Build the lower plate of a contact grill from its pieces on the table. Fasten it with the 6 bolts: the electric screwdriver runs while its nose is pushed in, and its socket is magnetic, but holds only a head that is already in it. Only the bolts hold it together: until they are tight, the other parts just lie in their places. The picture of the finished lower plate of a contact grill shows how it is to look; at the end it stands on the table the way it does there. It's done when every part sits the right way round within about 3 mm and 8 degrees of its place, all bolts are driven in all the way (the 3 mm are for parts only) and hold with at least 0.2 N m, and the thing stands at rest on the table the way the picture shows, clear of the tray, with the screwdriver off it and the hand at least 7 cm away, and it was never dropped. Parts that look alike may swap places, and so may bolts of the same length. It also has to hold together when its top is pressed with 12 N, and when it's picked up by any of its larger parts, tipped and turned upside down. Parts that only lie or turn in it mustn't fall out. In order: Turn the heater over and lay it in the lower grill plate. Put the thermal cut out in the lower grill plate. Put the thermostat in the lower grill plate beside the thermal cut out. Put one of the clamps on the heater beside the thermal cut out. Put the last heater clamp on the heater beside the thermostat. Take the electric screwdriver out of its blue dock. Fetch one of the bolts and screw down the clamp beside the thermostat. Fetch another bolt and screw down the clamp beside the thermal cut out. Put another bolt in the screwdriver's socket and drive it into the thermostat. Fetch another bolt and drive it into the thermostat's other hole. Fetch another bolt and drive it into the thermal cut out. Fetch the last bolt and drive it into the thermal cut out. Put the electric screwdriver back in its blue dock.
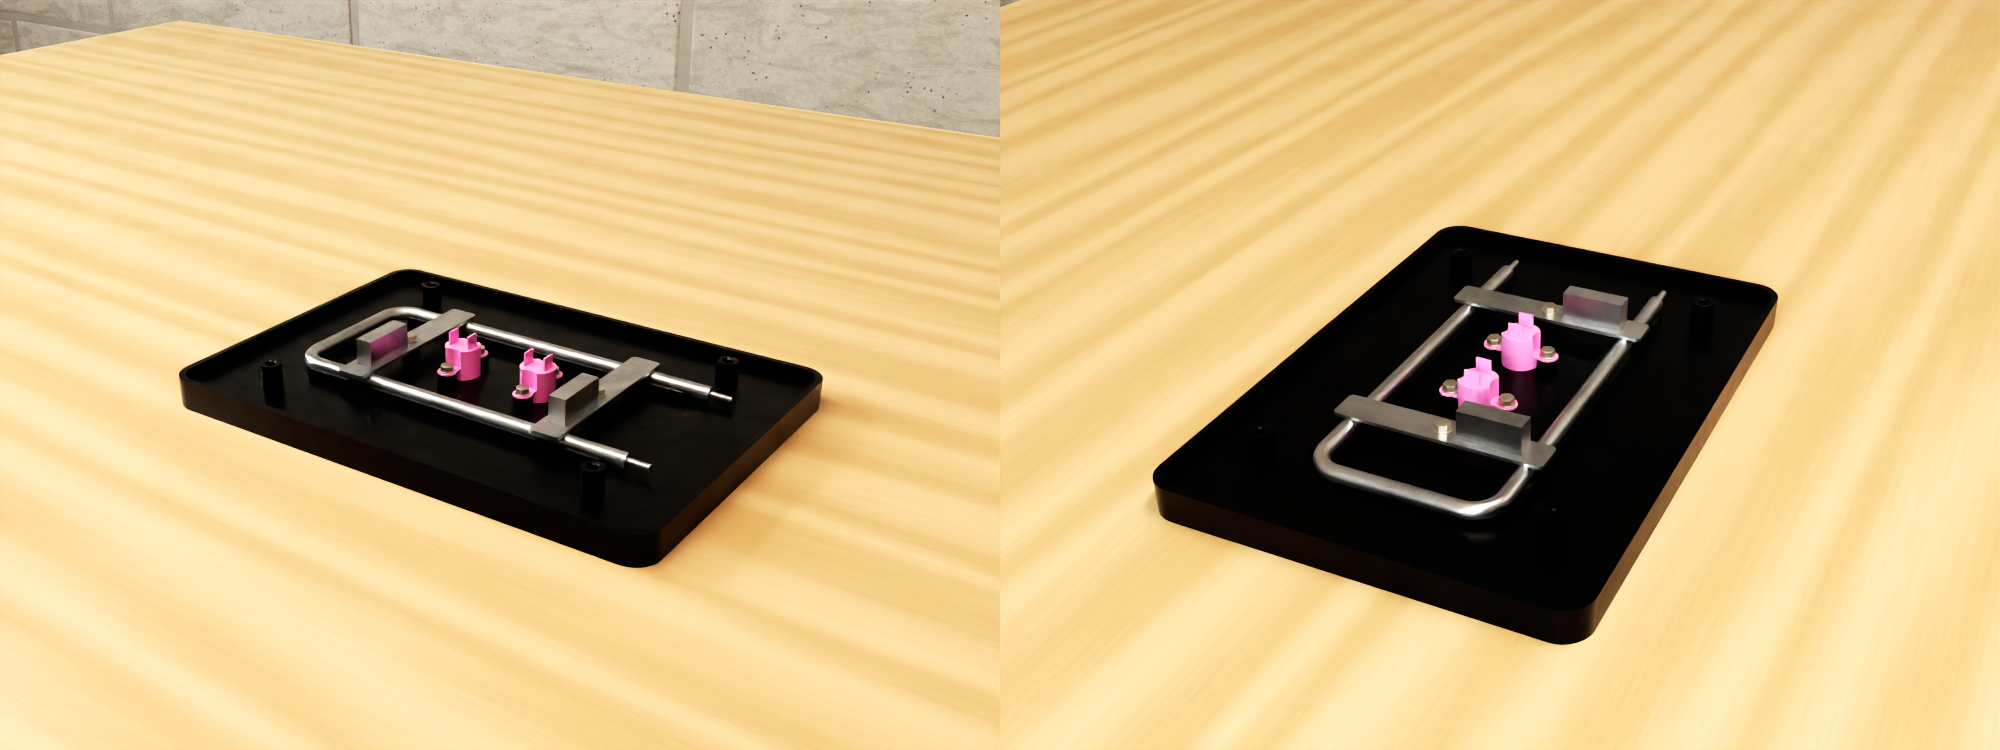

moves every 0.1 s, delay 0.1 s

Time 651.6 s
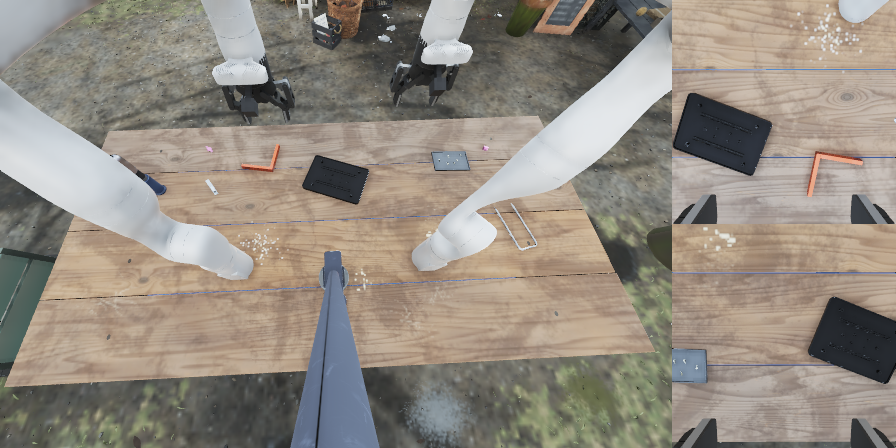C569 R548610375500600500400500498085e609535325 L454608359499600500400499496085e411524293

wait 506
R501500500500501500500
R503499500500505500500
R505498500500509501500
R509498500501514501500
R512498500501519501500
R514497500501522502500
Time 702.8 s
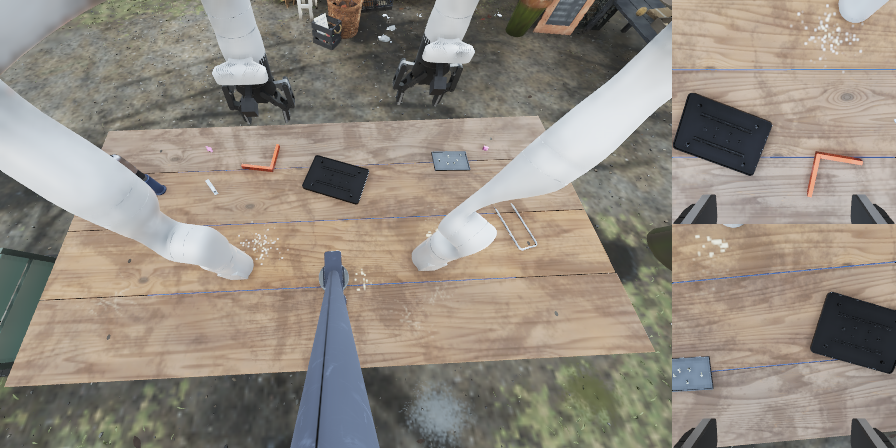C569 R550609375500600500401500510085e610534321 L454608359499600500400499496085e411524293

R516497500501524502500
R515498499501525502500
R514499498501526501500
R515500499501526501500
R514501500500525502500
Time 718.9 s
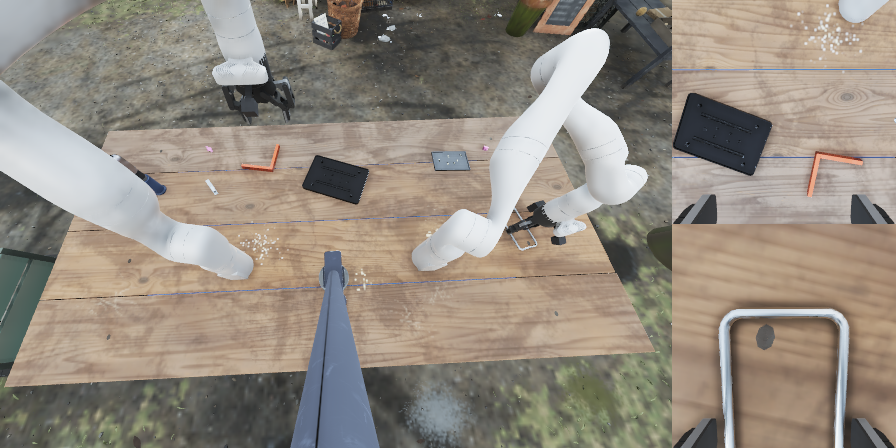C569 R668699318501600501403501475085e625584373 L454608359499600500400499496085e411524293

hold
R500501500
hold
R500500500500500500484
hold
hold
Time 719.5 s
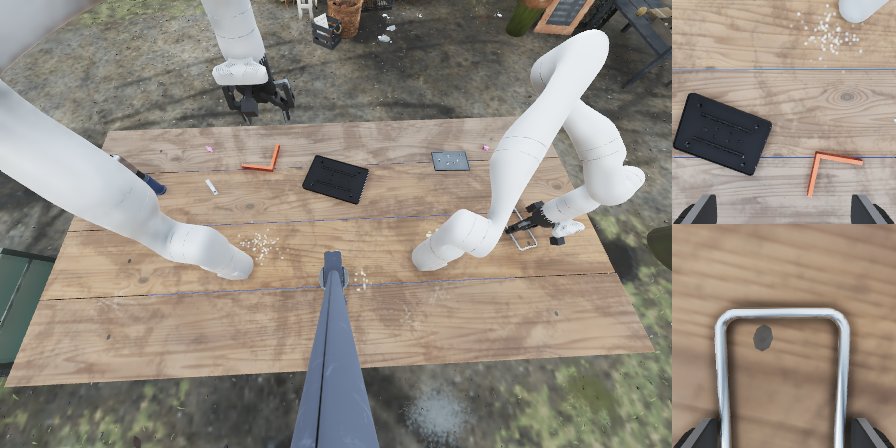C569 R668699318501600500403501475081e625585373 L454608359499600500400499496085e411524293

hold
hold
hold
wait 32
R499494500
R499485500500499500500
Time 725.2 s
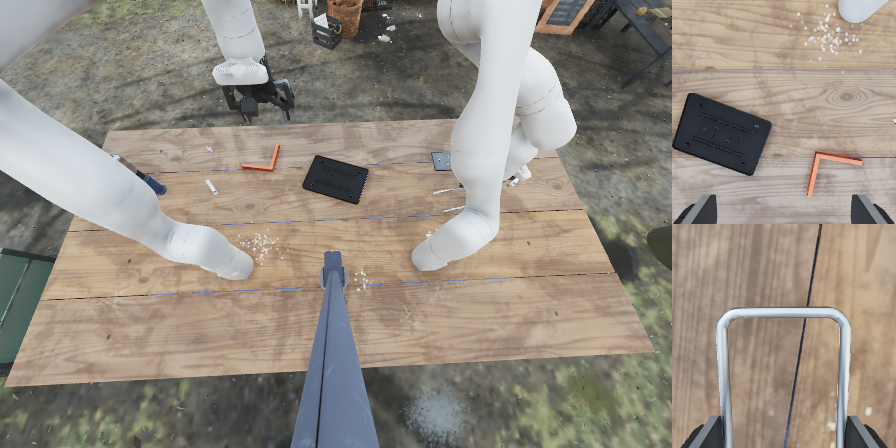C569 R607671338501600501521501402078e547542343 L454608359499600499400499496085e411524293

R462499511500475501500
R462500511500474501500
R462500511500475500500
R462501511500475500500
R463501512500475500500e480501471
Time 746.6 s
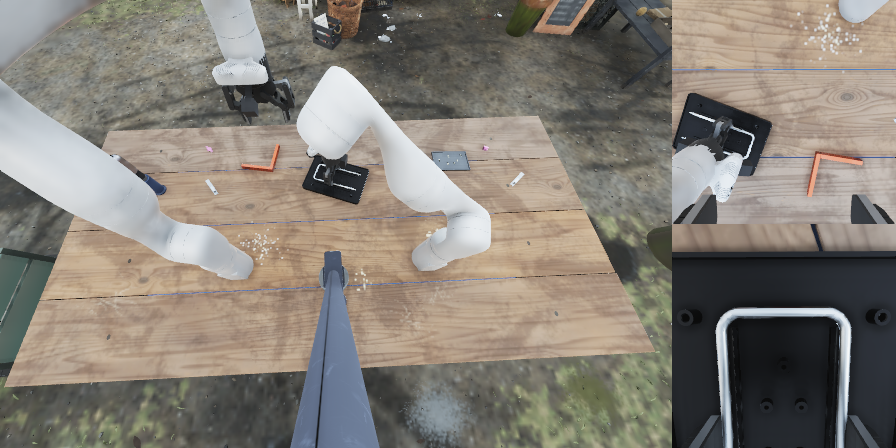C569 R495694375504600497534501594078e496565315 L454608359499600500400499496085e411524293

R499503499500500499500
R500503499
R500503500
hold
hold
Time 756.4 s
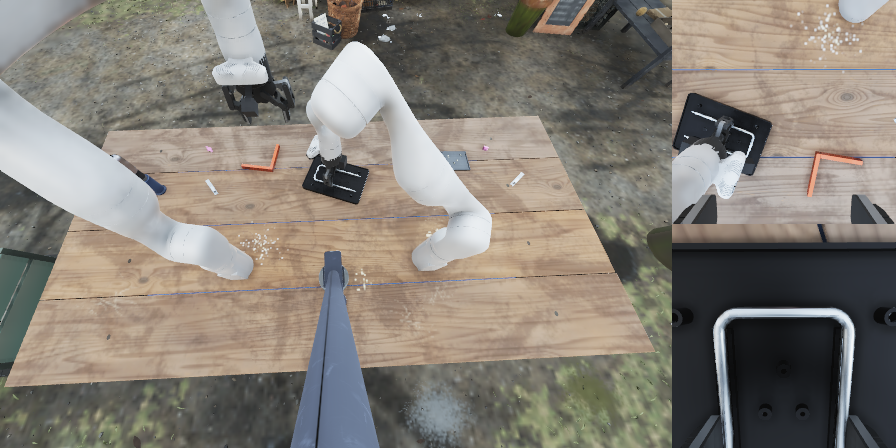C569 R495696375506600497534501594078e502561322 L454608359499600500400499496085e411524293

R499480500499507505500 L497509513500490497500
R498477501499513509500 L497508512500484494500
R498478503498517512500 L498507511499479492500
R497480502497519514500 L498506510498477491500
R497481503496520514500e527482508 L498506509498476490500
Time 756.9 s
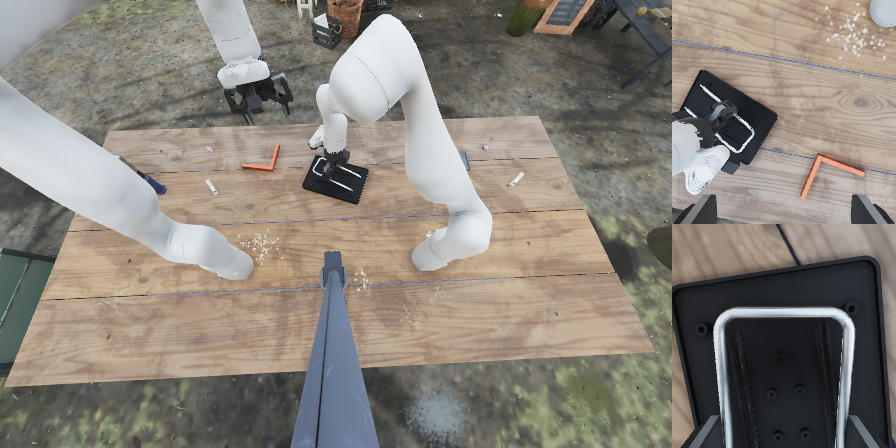C569 R495687375493600496549507587078e511553322 L453612365507600500404507474085e411524295

R496481504496519515500 L499506507497476490500
R496481506494519514500 L499506507496477490500
R496481506493519514500 L498507508496477490500
R494482506492519515500 L499506508495477490500
R495484506491518515500 L499505508494477491500
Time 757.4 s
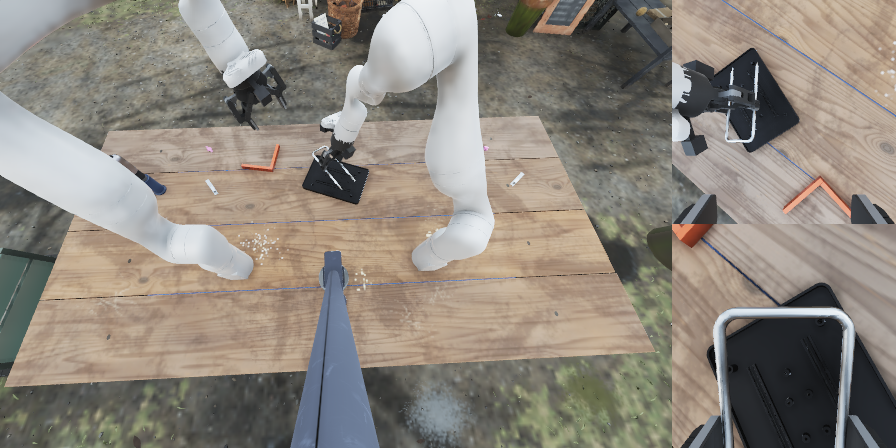C569 R493677377467594495572529563078e525545327 L452615369524597500426519435085e410524294

R494483508490518515500e516498515 L499506508493477491500
R494483508489517514500 L498506509492477490500
R494484509489517514500 L499506508491478490500
R495484510488516514500 L498505508491478490500
R494485510486515514500 L499505507490479490500
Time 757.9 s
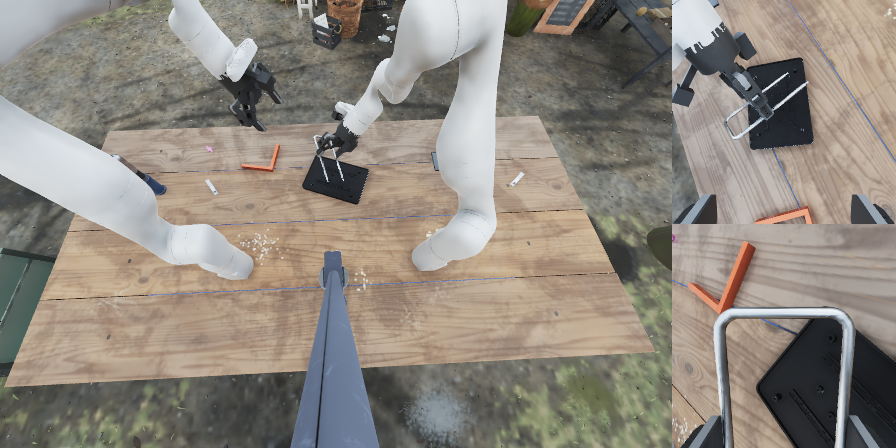C569 R490669381444583494577554533078e534543335 L451618372539592501459518410085e409525297

R493485511485514515500 L498505508489479490500
R493486512485514515500 L499506507488479490500
R493486513485513514500 L499505508488479490500
R493487513484512514500 L500505508488480490500
R492488514483511514500 L499506508487481490500
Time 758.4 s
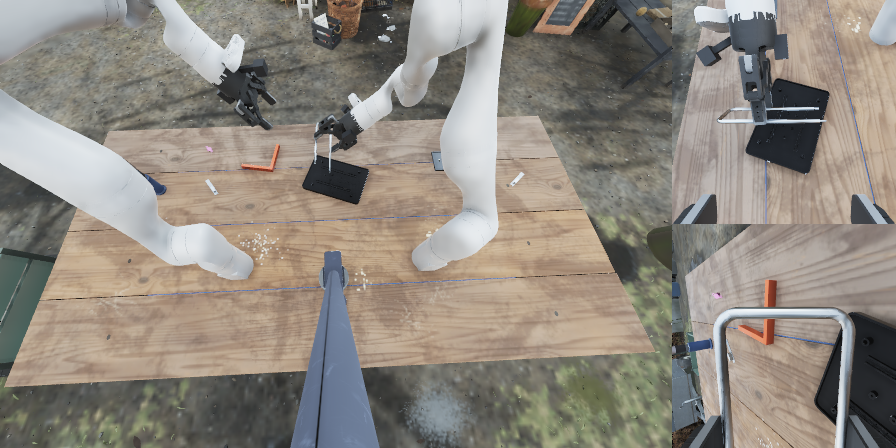C569 R486661387422562494562578493078e540547347 L451621376556583501503499400085e407525302

R492489514482511514500 L499505508486481490500
R492488515482510515500 L499505507485482490500
R492488514481509515500 L499505507484482490500
R492488514481508514500e507523526 L500505507484482490500
R492488513481506514500 L500505508484483490500
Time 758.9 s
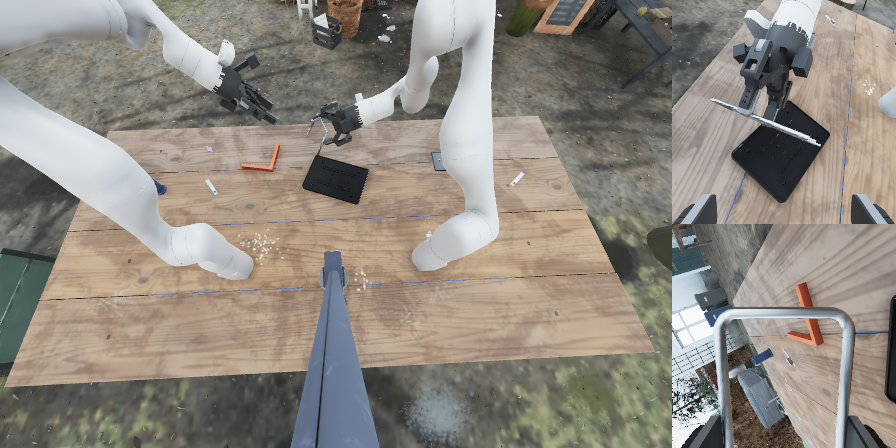C569 R482655394408538494537582456078e545557361 L451624380569573502534470411085e404527311

R492489513481505514500 L499505508483484490500
R492490513480505514500 L498505508482485490500
R491489512480504515500 L499506508482485490500
R489489512481503514500 L499507508482485490500
R488489511482502513500 L500505507481486490500
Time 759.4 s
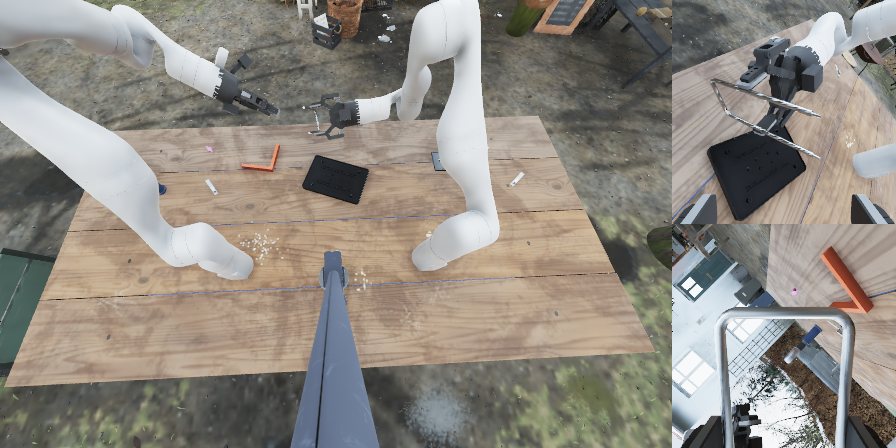C569 R477649401401511494512566426078e549569373 L451626384580560503549438439085e400531321

R485489509485501510500 L499505507480487490500
R484491509489500507500 L500505507480488489500
R484494505494500505500e492508503 L500505508480488489500
R487497501 L501505508479489490500
R492499499 L500505509479490490500
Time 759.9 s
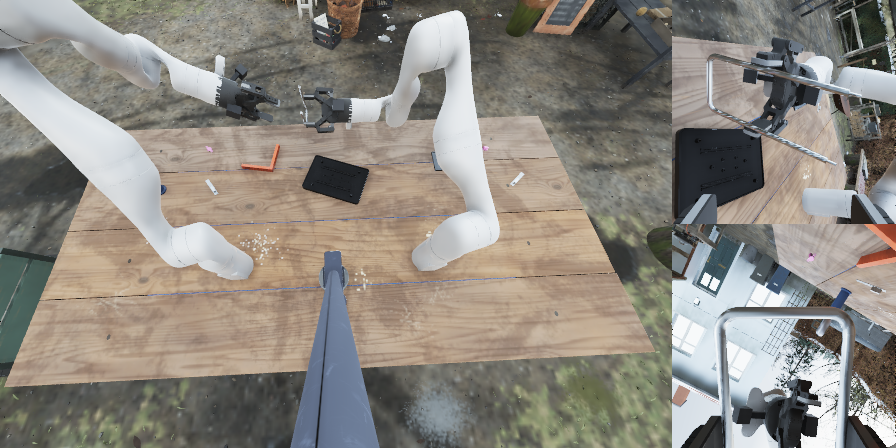C569 R470644406400493495502548412078e550577379 L451629388589546503545413478085e395537332

L500505508479490490500
L500506509478491490500
L501506509478492489500
L501506509478492489500
L501504509478493490500
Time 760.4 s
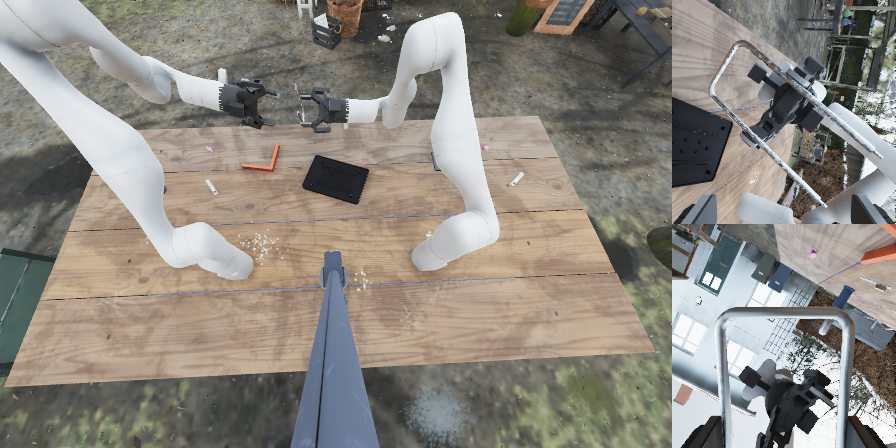C569 R468644406400493495501548412078e548577378 L452631393595531504529407522085e390545345

L502504508477495490500
L502505509477495490500
L503506508477496489500
L503506508477496489500
L504506508478497490500e497523521
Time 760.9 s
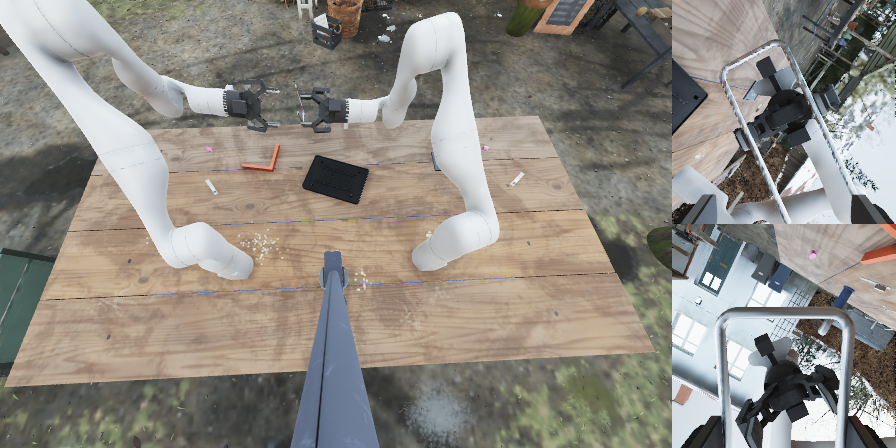C569 R468644406400493495501548412078e548577378 L452633398599515504509422561085e385556356

L506504508479498491500
L510504507482499492500
L513504506486499494500
L514502504492500496500
L512501502497500498500
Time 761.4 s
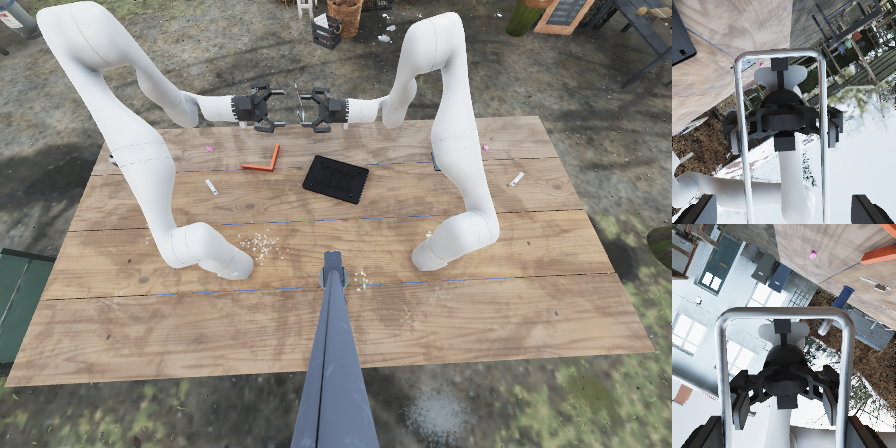C569 R468644406400493495501548412078e548577378 L455636402600502505497446584085e385566365

L508501501
hold
hold
hold
hold
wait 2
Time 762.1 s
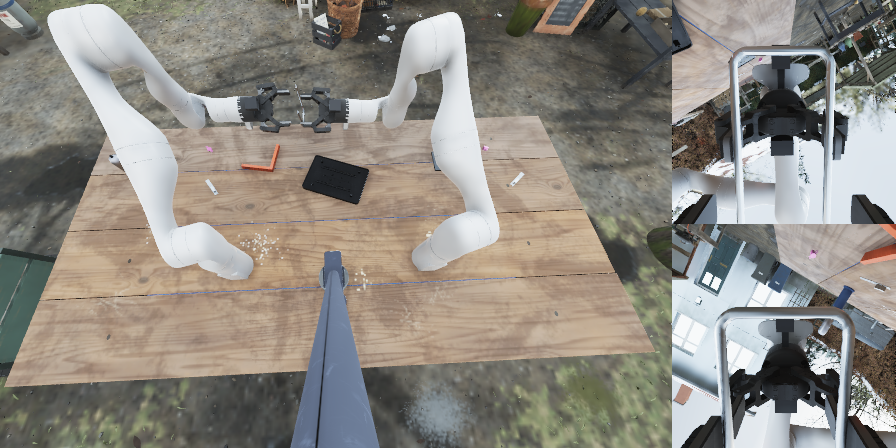C569 R468644406400493495501548412078e548577378 L460636403600500505496450587085e386567366

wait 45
L502500500
L504500501
L508500500
L509500500499500500500
L509499500
L508499500
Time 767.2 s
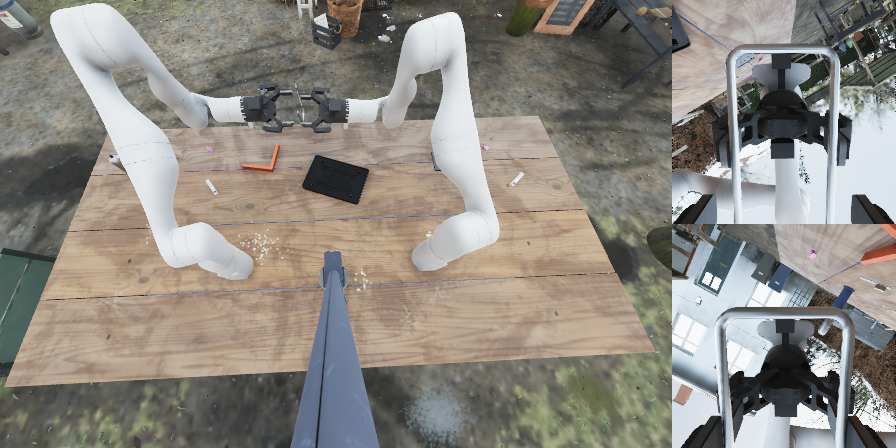C569 R468644406400493495501548412078e548577378 L462636403600500504496451587085e387567366

L508499499
L507500499
L506500500500500501500
L506500500
L504499500
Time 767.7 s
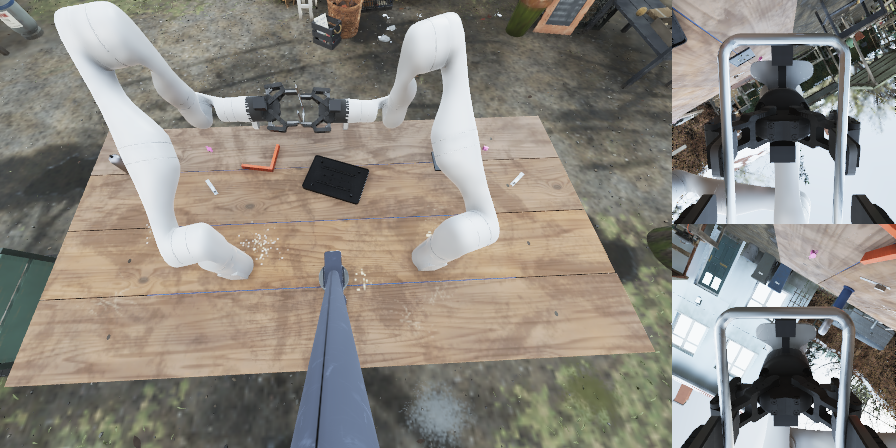C569 R468644406400493495501548412078e548577378 L466636403600500504496451587085e389566366

L502500500
L501500500
L501500500500500500484
hold
hold
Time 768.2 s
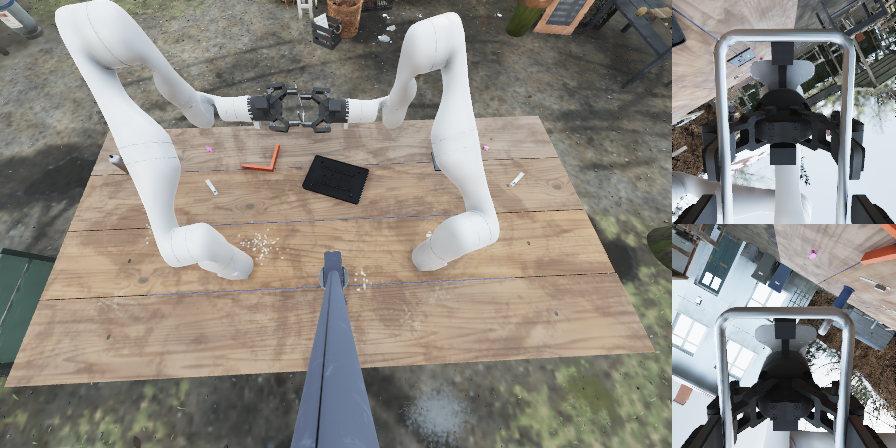C569 R468644406400493495501548412078e548577378 L468636403600500504496451587085e390566366

hold
hold
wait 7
R500500500500500500514
hold
hold
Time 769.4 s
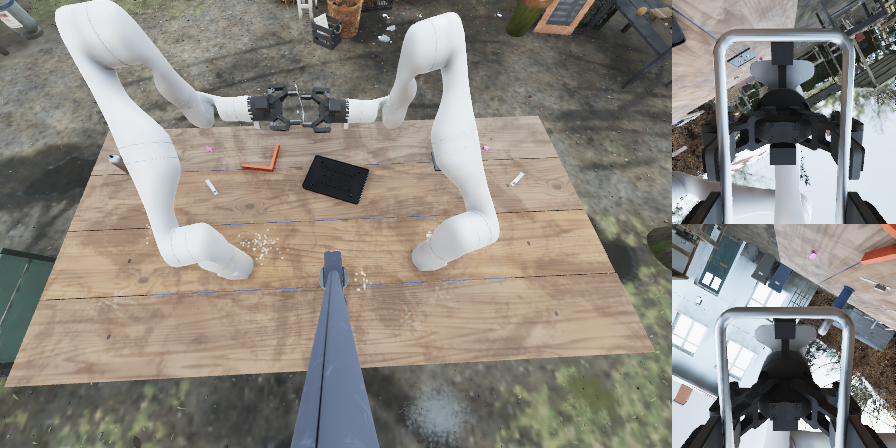C569 R468644406400493495501548412078e548577378 L468636403600500504496451587077e390566366

hold
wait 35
L499500500
R506501501 L494500500
R515501501 L487500500
R529503501500500496500 L487507494499500503500
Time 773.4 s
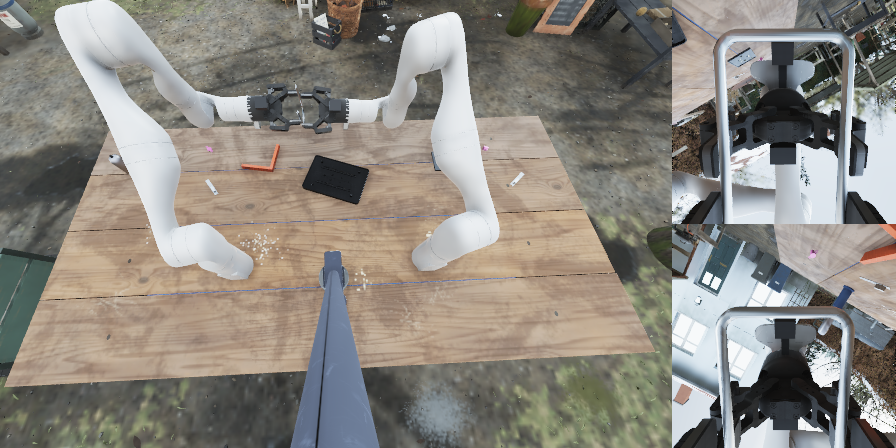C569 R469644406400493495501548412086e549577379 L467636403600500504497451587077e390566366

R538504498501499492500 L494516485499500507500
R541506495501500486500e512473486 L508520480498500514500
R539509491501499479500 L519521480497500521500
R536508489502499475500 L526521481497500525500
R537509489502499473500 L526523482497500526500
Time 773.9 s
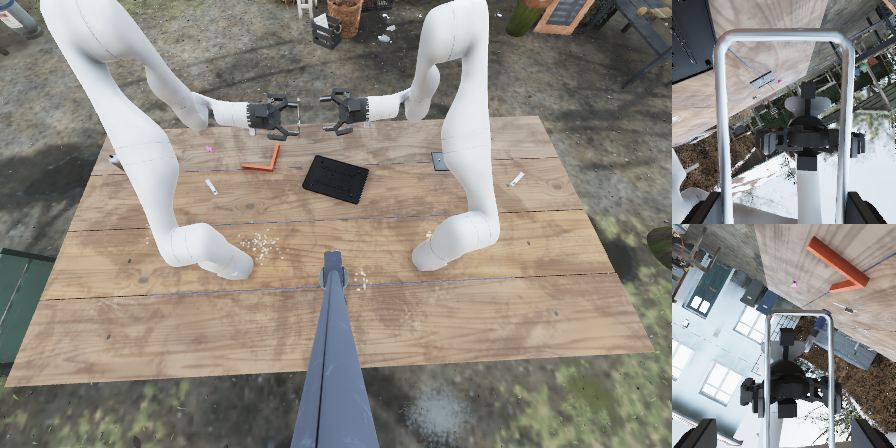C569 R487647404401512495510547413085e555567374 L467644396598519504505454589077e395559361

R536510487502499473500 L526522483497500526500
R536509487502500473500 L526520484497499526500
R535509487502500473500 L524518485497498525500
R533509488502499475500e487474461 L522518486497498524500e545479464
R531508489501499476500 L520519487498499522500e547486468
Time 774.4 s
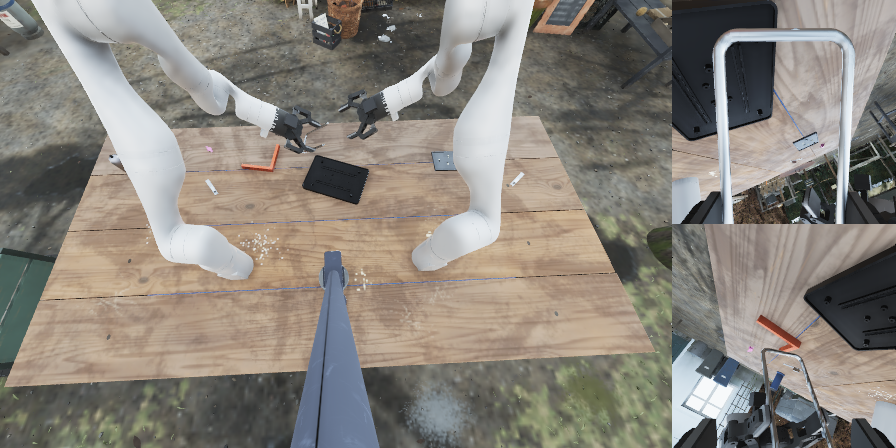C569 R506651397417555496531540414085e554547354 L482656387580560503522466591077e417542344

R528507490501500478500 L519518488499499520500e547492472
R526505491501500480500 L517517489499499519500e546496474
R525505490501499480500 L517517489498499518500e546500475
R525504491501499481500 L517517490498499518500e546504477
R524504491501499481500 L516517490499499518500e548508477
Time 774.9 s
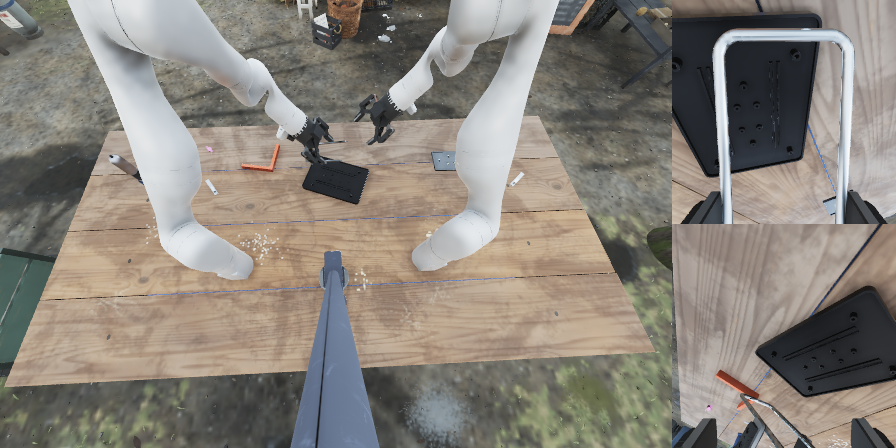C569 R521655392443582497544528414085e549539338 L492665381554584502530479593077e441539330

R526505491501500481500 L515519490499499518500e553513476
R527505491502500480500 L514523489499499519500e559521475
R530506491502500479500 L513526488498499520500e564529474
R529506490501499478500 L512528489499499521500e564536474
R530507490501499478500 L510530491499499520500
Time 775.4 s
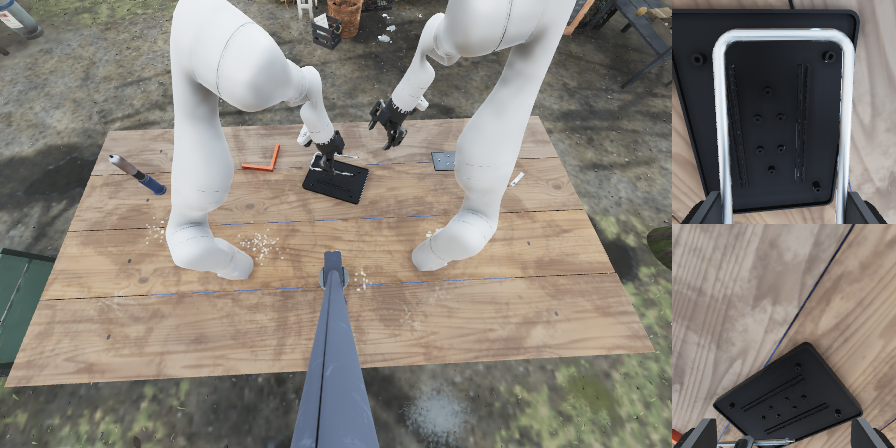C569 R535657387473596499551514415086e544535326 L500676375524597501532491594077e469547317

R529507490501499482500 L508530493499499516500
R528506490501500487500 L505528496499499511500
R522504492 L503522498
R514503494500500497500 L502515498
R507501496 L500507499500500500500
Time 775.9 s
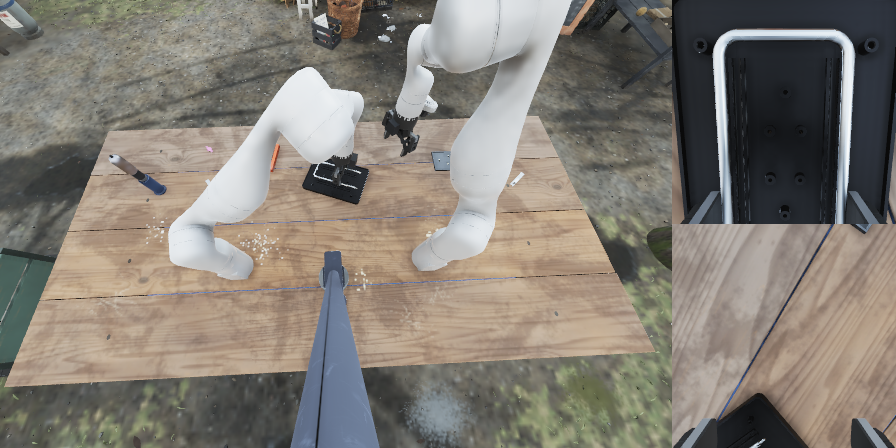C569 R550660382498600501553501415086e539535319 L504691372500600500532500595077e489563312

R502500499
hold
hold
hold
hold
hold
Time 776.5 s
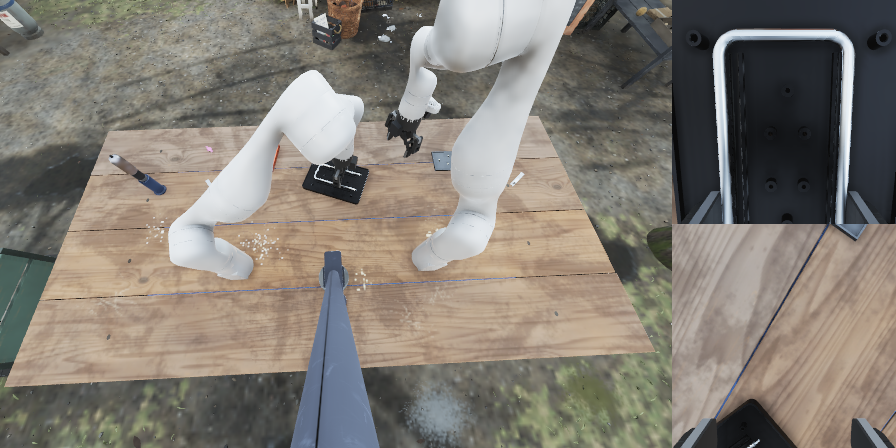C569 R552660381500600500553501415085e539535319 L504692372500600499532500595077e489564312

hold
hold
L500500500
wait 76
L500501501
L499502502500500499500
L499504502
L498504501500500498500
L500505500499500498500
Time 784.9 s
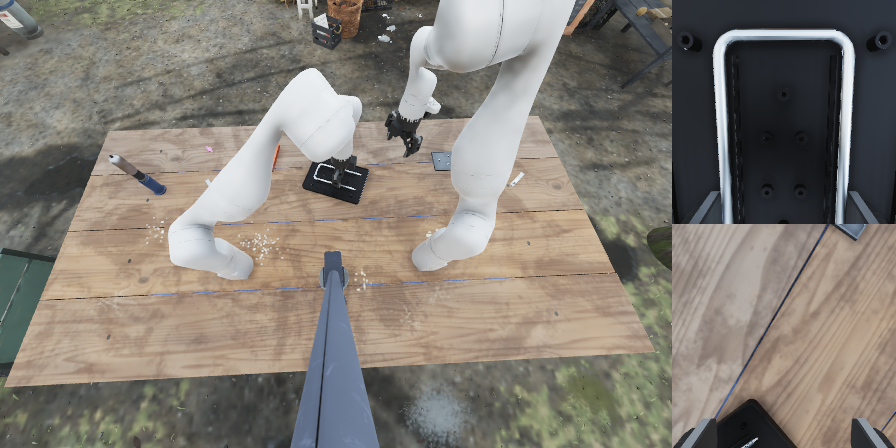C569 R552660381500600500553501415085e539535319 L503694373501600499532500595077e489564313

L499504501499500498500
L499504501500500499500
L499504500
L500503499
hold
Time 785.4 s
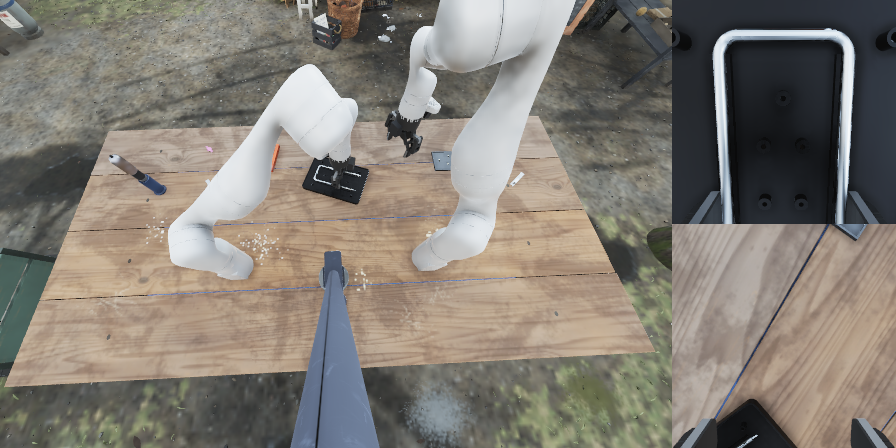C569 R552660381500600500553501415085e539535319 L503696373503600499532500595077e488564316

L501501500
hold
hold
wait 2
Le489492511
hold
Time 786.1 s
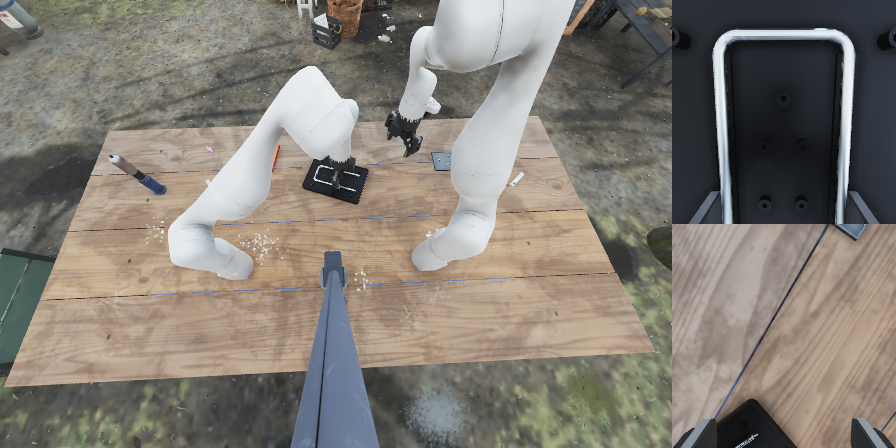C569 R552660381500600500553501415085e539535319 L503696373503600499532500595077e489565316

hold
hold
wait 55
L500501500500500499514
hold
hold
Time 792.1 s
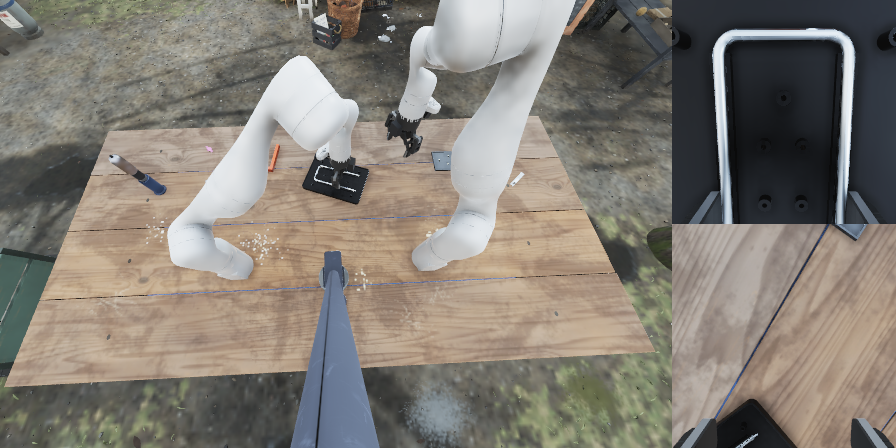C569 R552660381500600500553501415085e539535319 L503696373503600499531500595077e486563318

hold
L499498501
L500491501
L500483501
L500481501
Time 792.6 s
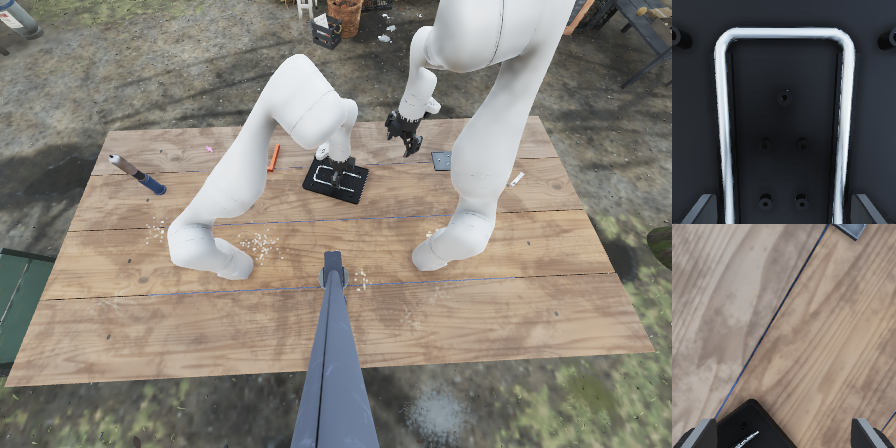C569 R552660381500600500553501415085e539535319 L503695373504600499531500595085e485562318

L499484500
L499487501
L500492499
L500496499
hold
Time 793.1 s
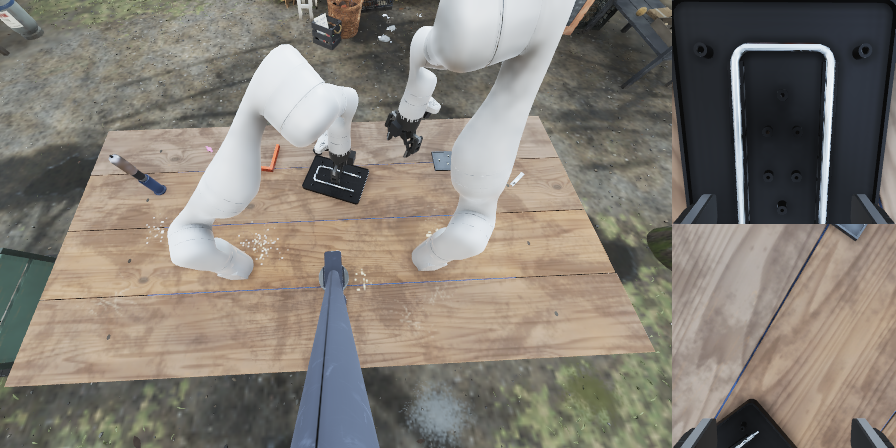C569 R552660381500600500553500415086e539535319 L503687373504600499531500595085e483558315

hold
hold
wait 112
R502501500 L500498500
R508502502 L500492500500501500500
R518502505500498500500 L501484499501503499500
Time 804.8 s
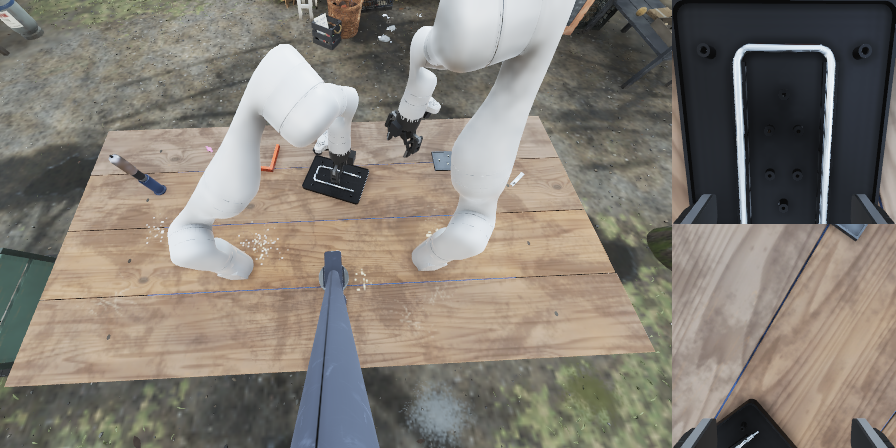C569 R552661381500600500553501415085e539535319 L503687373504600499531500595085e482558315

R530502508500492500500 L504478497504509497500
R538503511500486500500 L505474494507514496460
R539504511500480500500e527498519 L506471491509518495460
R537505511500476500500e534496517 L506470489511520495460
R535504511501475500500e537496515 L506470488512521495500
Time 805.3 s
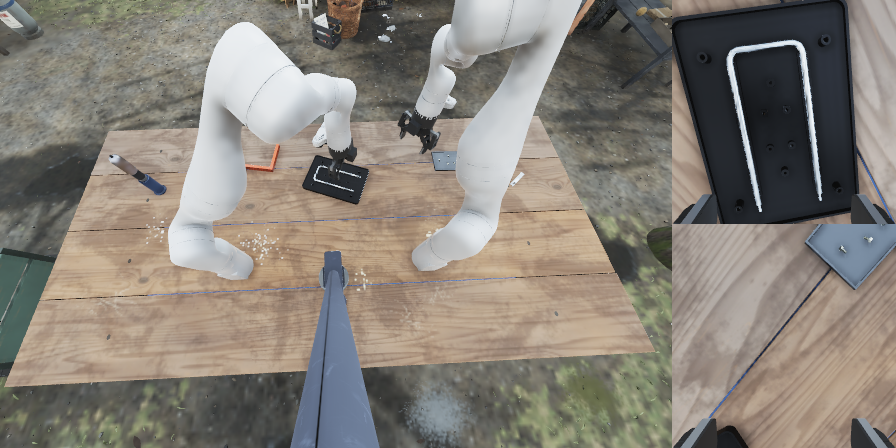C569 R567662385500600500568500427085e547535327 L505675371510599506548489587084e474547308

R535504511501475500460e537497514 L507471488512521496460
R535503510500475500460e537499512 L507471488513520497480
R536503510500475500460e538500512 L508472486514520498500
R537504510500474500500e538501511 L509474486514520498500
R538504511501474501500e538503510 L510477487514519499500
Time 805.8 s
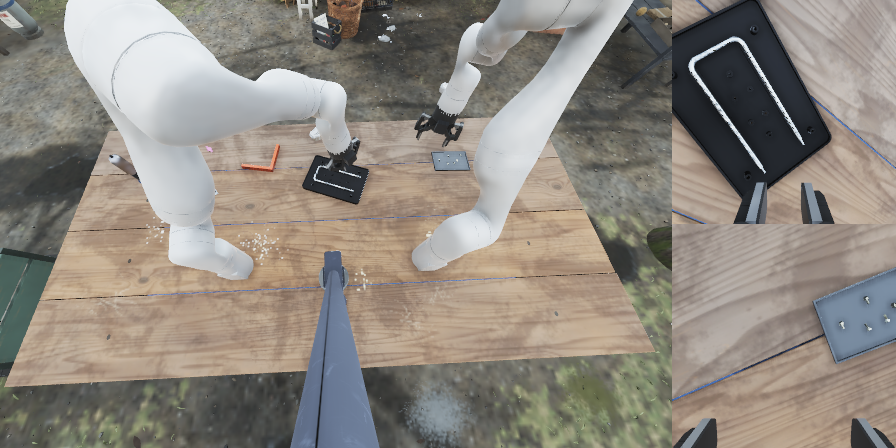C569 R586665391500600500594500466085e567534335 L508660363523595522575468558024e456534295

R537503511501475501500e539504509 L512478488514518499500
R537503511500475500500e540505508 L513481490513516500500
R537504511500475500470e541507508 L513492496511512500500
R538504511500475500500e542508506 L514504500508509500500
R538504511500475500500e543509504 L510510504
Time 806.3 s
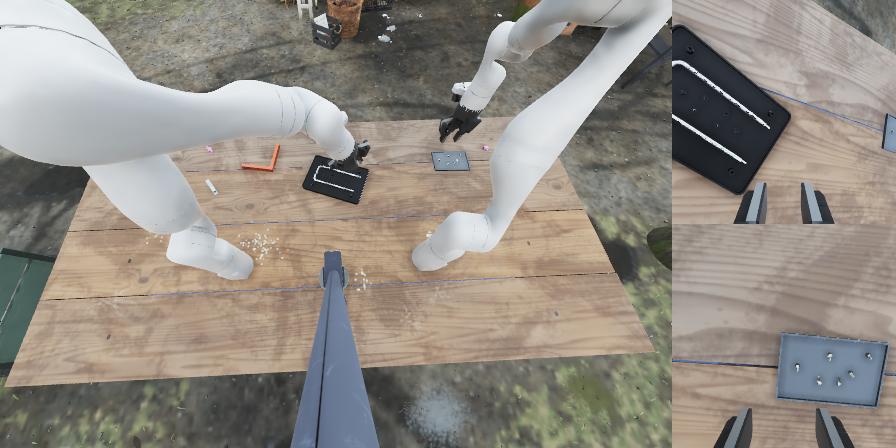C569 R606667397500600500599500513046e587536340 L514650358533587535587457523024e445530287

R537504510500475500500e543511501 L505509506
R536503509501476500500e543512499 L502505504500500500500
R534503509500476501500
R534504511500476500500 L500500500
R534507512500476500500
